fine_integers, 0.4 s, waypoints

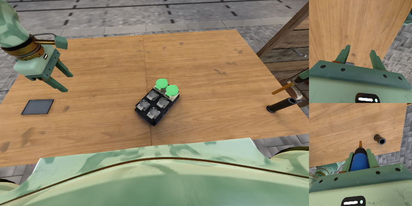R 353 -600 273, 3 1 -100, 1 -100 -1, 36. L 417 301 256, 0 0 -100, -100 0 0, 60. Base. Camera 141 -6 562, 45 -4 -89, -9 -100 0
35350,-60006,27346,-31338,-193,-436,3615,41678,30145,25624,-22210,22185,-50,6015,0,0,0

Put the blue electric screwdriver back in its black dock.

32609,-71549,26383,-31416,-352,-412,2616,41671,30192,25612,-22209,22186,-44,6015,0,0,-1
